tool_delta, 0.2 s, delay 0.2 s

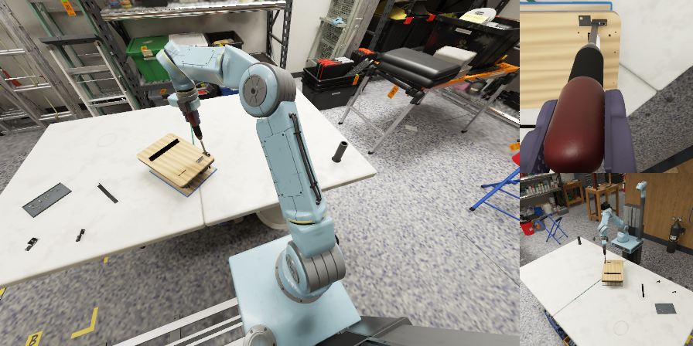R -237 386 559, 2 100 -2, 94 -3 -35, 34. Base. Camera 673, 0 78 62, 100 0 0

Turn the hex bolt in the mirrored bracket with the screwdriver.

R500499501501500500491
